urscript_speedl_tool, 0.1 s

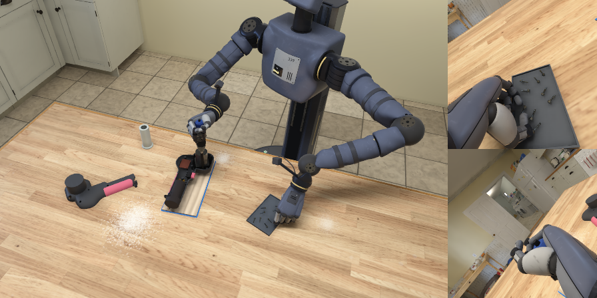R -64 761 820, 23 3 -97, -97 -7 -24, 0, tips 37 64 103, 20 39 69, 5 37 69, -9 33 68, -22 31 67. L 194 1017 698, -15 98 13, 41 -5 91, 7, tips 18 -31 106, 18 -63 108, 6 -43 74, -10 -40 66, -22 -39 59. Base. Camera 1016, 0 70 71, 100 0 0

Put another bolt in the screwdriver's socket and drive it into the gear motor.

speedl(in_tool([-0.005, -0.001, 0.002, 0.00, 0.00, 0.00]), a=5) # right
rq_move(255) # right
set_thumb([0.000, 0.000, 0.000]) # right
set_index([0.000, 0.000, 0.000]) # right
set_middle([0.000, 0.000, 0.000]) # right
set_ring([0.000, 0.000, 0.000]) # right
set_little([0.000, 0.000, 0.000]) # right
speedl(in_tool([0.000, 0.000, 0.000, 0.00, 0.00, 0.00]), a=5) # left
rq_move(233) # left
set_thumb([-0.001, -0.026, 0.000]) # left
set_index([0.009, 0.040, -0.012]) # left
set_middle([0.000, 0.000, 0.000]) # left
set_ring([0.000, 0.000, 0.000]) # left
set_little([0.000, 0.000, 0.000]) # left
set_base([0.000, 0.000, 0.00])
